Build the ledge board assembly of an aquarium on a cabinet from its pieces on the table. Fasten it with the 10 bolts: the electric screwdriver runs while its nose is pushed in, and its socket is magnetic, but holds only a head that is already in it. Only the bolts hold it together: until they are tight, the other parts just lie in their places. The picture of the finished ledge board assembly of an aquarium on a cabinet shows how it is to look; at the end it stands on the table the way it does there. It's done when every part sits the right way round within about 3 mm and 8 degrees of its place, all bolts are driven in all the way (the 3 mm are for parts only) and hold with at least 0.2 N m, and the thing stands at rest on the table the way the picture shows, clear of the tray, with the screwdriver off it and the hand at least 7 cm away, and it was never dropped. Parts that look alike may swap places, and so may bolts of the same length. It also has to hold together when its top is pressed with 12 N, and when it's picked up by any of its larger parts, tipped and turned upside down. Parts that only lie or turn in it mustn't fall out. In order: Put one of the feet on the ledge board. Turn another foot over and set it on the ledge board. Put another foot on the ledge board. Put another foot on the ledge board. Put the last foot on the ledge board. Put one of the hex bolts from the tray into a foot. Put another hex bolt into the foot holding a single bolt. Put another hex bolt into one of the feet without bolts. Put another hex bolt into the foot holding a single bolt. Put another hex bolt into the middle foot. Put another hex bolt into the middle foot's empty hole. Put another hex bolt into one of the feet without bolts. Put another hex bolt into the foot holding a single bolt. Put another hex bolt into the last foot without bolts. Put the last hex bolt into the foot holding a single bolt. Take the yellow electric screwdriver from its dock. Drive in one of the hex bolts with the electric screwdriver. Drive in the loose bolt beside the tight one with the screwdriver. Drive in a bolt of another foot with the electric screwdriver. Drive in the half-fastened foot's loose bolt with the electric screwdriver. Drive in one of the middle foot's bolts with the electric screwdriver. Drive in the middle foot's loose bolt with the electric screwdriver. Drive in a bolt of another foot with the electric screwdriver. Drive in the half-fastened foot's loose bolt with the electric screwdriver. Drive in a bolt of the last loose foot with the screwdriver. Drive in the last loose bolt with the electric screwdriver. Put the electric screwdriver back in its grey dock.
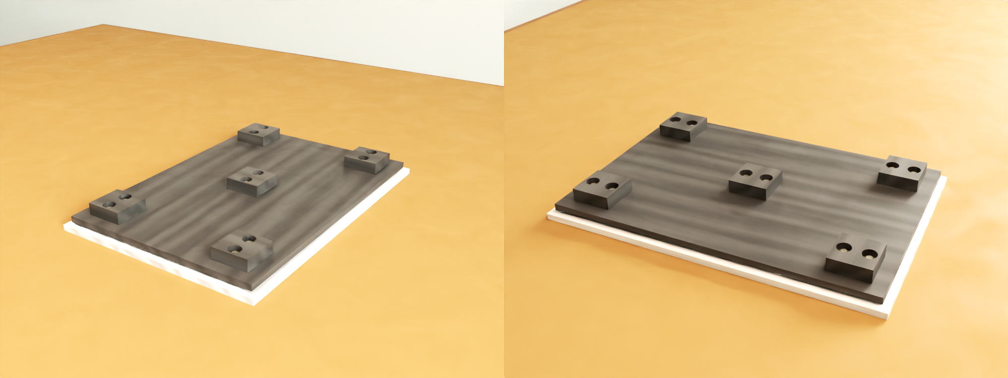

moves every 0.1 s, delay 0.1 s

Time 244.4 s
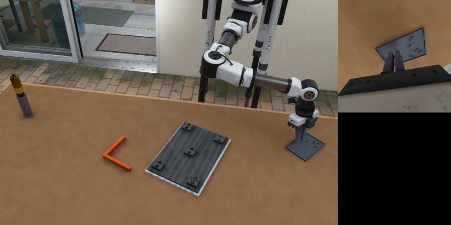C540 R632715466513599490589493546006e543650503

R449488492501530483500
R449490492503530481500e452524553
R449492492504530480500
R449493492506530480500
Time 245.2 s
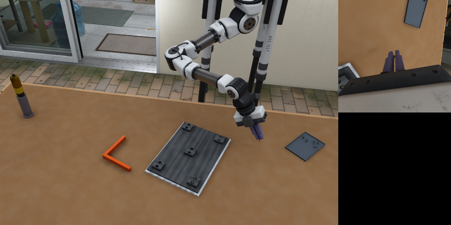C540 R589707459551582475572443461006e508668545

R448496492513525477500
R448496492514524477500
R448496491515523476500
R448497491517521475500
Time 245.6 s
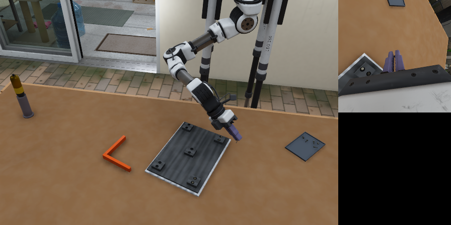C540 R567705455566568468531437429006e507676560

R448499491518520475500
R448500492519519474500
R448501492519517474500
R449502492520515474500
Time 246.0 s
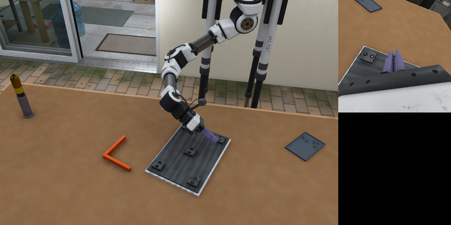C540 R545704451579549463486457411006e508680563

R451505492520513475500
R458510493518510478500
R471515495512507485500
R484517497507504492500
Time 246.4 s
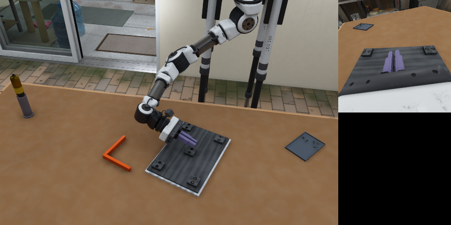C540 R526707448586531460461492408006e510679555

R494514499
R499510500
R500507500
R500506500500500500500
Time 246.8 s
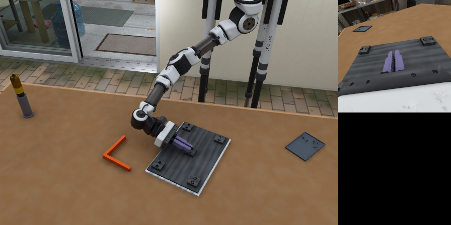C540 R523712448587529460459497409006e512680551

R500505500
R500503500
R501502500
R501502500
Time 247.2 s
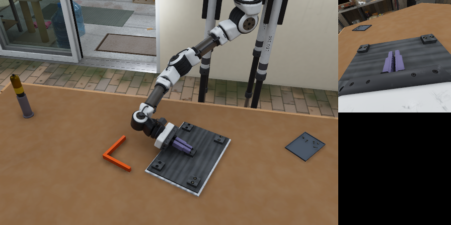C540 R523714448587529460459497409006e512680551

hold
hold
hold
hold
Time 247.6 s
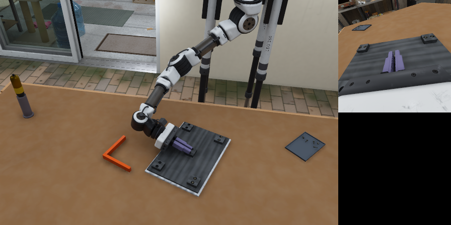C540 R523714448587529460459497409006e513681551

hold
hold
hold
hold
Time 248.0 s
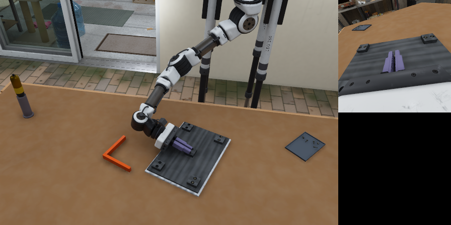C540 R523714448587529460459497409006e513681551

hold
hold
hold
hold
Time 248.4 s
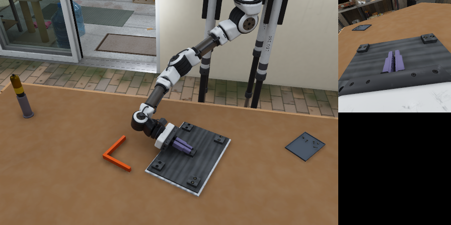C540 R523714448587529460459497409006e513681551

hold
hold
hold
hold
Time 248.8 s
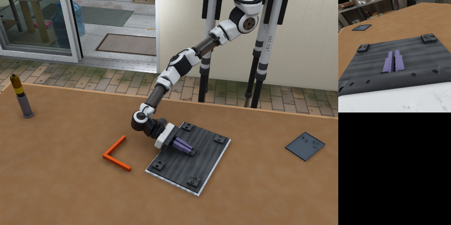C540 R523714448587529460459497409006e513681551

hold
hold
hold
hold
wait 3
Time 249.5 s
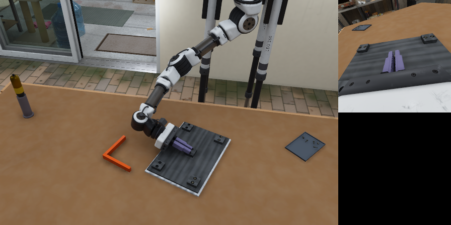C540 R523714448587529460459497409006e513681551

hold
hold
hold
hold
hold
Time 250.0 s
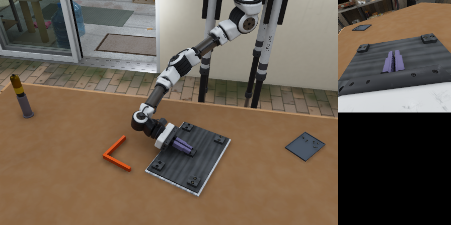C540 R523714448587529460459497409006e513681551

hold
hold
hold
hold
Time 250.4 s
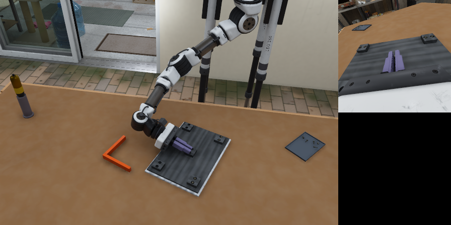C540 R523714448587529460459497409006e513681551

hold
hold
hold
hold
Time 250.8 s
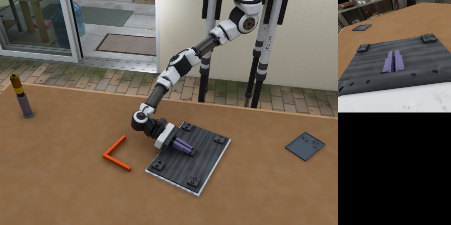C540 R523714448587529460459497409006e513681551

hold
hold
hold
hold
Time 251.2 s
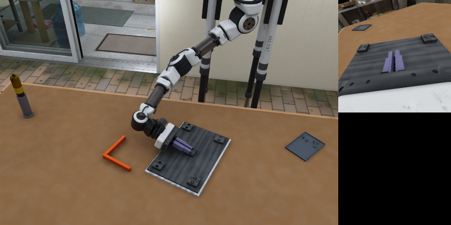C540 R523714448587529460459497409006e513681551

hold
hold
hold
hold
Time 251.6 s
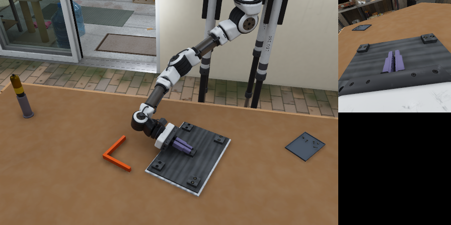C540 R523714448587529460459497409006e513681551

hold
hold
R500500500500500500514
R500500500500500500506
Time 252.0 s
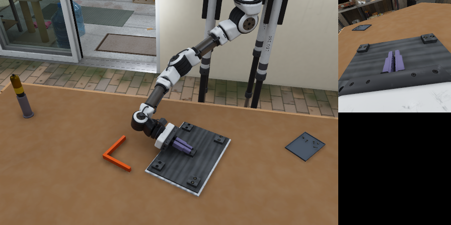C540 R523714448587529460459497409006e513681551

hold
hold
hold
hold
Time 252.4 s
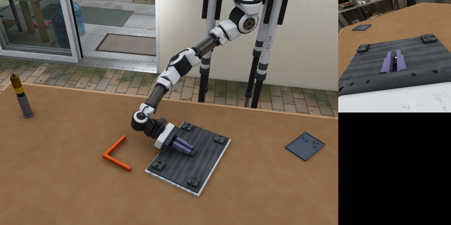C540 R523714448587529460459497409012e513681551

R500498500
R500493500
R503488498502501500500
R513485494509503500500
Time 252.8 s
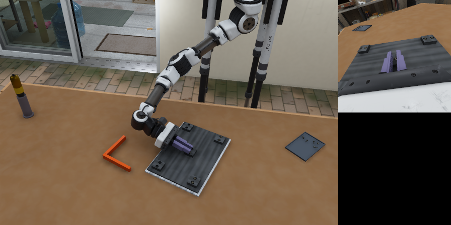C540 R523712448587529460458497409012e512680551

R524485490518505499500
R535488486526509499500
R544493485531512499503
R549496486533514499500
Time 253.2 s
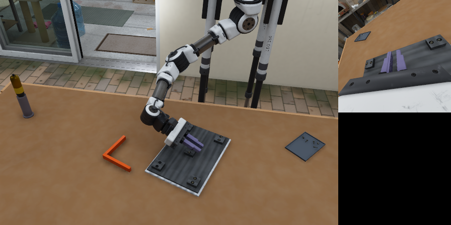C540 R535707443583541462450524417012e510677553

R550498487534516500500
R551500489533519501500
R551500492532520501503
R551500496531521501496
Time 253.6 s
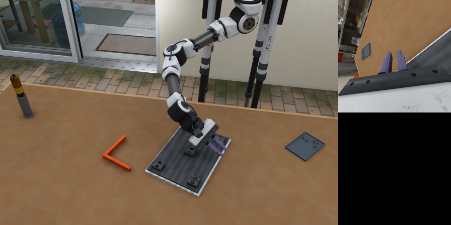C540 R556706438573559467433556452015e507667549

R551501498530523501500
R551502500528524502500
R551503502527525503506
R551503505526526503500
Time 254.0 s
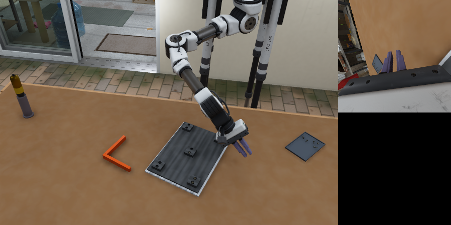C540 R578707438561575473423564502011e507650537

R551503507524526504500
R551503510523527505500
R551503512522527505500e541451462
R550504514520528505500
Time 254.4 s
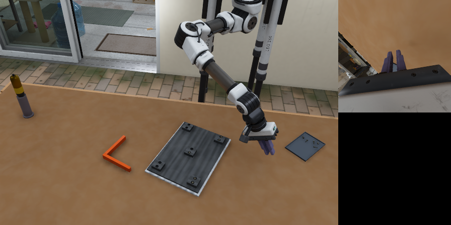C540 R600709441546587481430549552011e518629522

R549504516518528506500
R549504517517528507500e551472472
R549504519515528507500e548486475
R548506521514528508500e543498477
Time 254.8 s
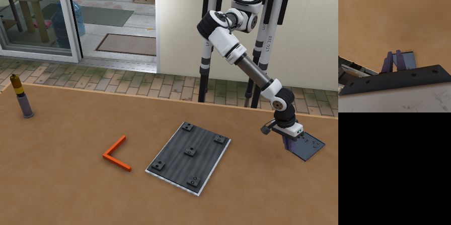C540 R621711449531594488455525586011e539613508

R546506522513527508500e543501479
R543507522511526508500
R539509521509523508500
R532510517506519506500
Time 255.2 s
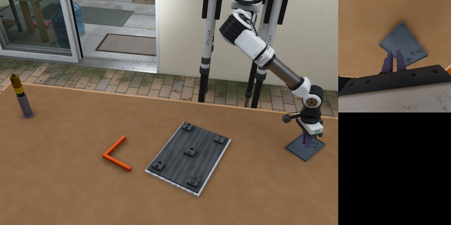C540 R640714458516599496490506599011e559612499

R524510513504514505500
R514510508503509503500
R507509504
hold
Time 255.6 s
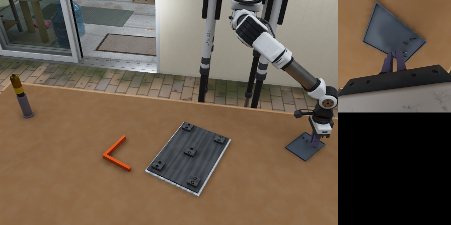C540 R649718463509600499508500600011e573612496

R500501500500500500500
R500500500
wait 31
R500501500
R500504500500501500500
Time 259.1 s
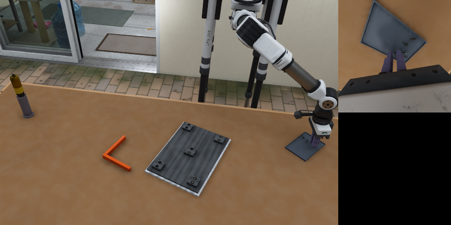C540 R649719463509600499508500600011e573613496

R500506500
R500506500
R500506500
R500505500
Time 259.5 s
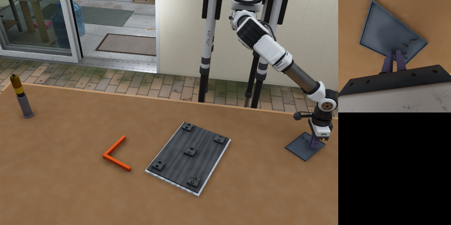C540 R649721464509600499509500600011e574614495

R500504499
hold
R500502500
R500502500
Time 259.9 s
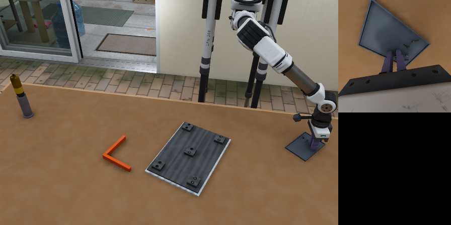C540 R649722463509600499509500600011e574615495

R500502500
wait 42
R500501500500500500489
hold
hold
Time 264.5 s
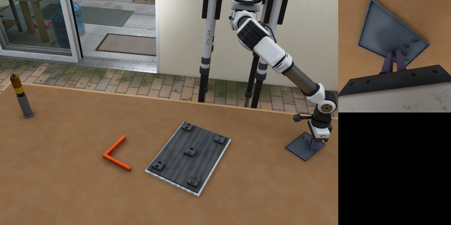C540 R649723463509600499509500600011e574615495

hold
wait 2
R500499500
R500493500
R496486498499497499500
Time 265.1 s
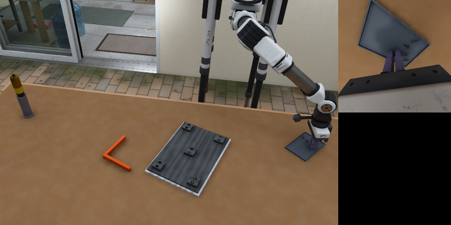C540 R649722463509600499509500600006e574615495

R486482492498492497500
R474482486496485495500
R463484481493478493500
R456487479490474491500
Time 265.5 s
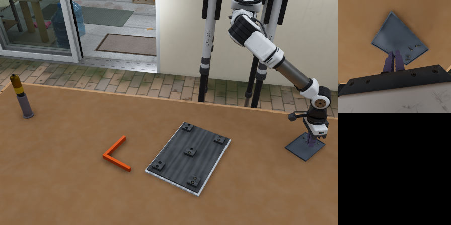C540 R641715459515599497492505600006e566612497

R453489479488473491500
R452491479487472492500
R452493480485471493500
R451494482483471493500
